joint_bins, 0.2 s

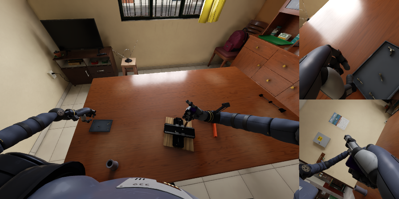R joints 74 47 -122 81 23 80 136, 399 -128 259, -74 62 25, 65 76 5, 0, tips 64 98 77, 21 33 76, 5 30 68, -11 28 63, -27 36 69. L joints -18 73 -11 88 103 -28 -28, 415 485 38, -5 -18 -98, -98 18 1, 3, tips 17 -34 106, 18 -60 108, 6 -43 74, -10 -41 66, -22 -39 59. Torso joints 747. Base. Head 9 50. Camera 126 13 694, 63 10 -77, 16 -99 0

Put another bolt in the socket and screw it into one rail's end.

128 128 128 128 128 128 128 0 128 128 128 128 128 128 128 128 128 128 128 128 128 128 128 118 144 115 143 96 162 193 8 128 128 128 128 128 128 128 128 128 128 128 128 128 128 128 128 128 128 128 128 128
